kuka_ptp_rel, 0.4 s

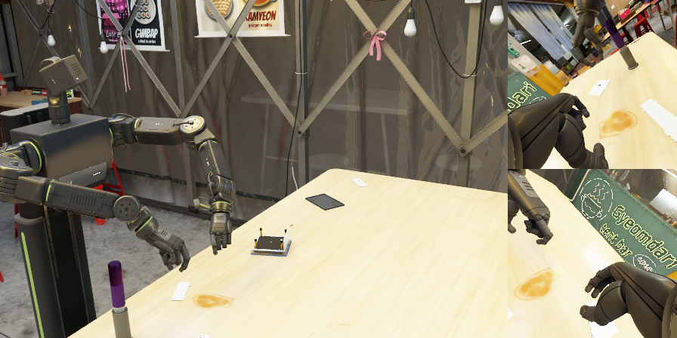R joints 100 36 -115 80 -98 34 -147, 661 -150 161, 5 7 -100, 93 36 7, 20, tips 12 23 104, 20 55 105, 5 55 105, -8 34 56, -18 33 50. L joints 94 22 -120 67 -39 23 139, 646 34 113, 6 -17 -98, -56 81 -18, 30, tips 12 -10 91, 13 -68 91, 5 -37 62, -8 -34 55, -18 -33 49. Torso joints 682. Base. Camera 1573 -1066 837, -55 78 -31, 82 56 -5

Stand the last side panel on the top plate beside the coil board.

R: GRIP(19.3)
L: PTP_REL {A1 -1.23, A2 -2.83, A3 0.16, A4 2.61, A5 4.94, A6 -16.15, A7 6.64}
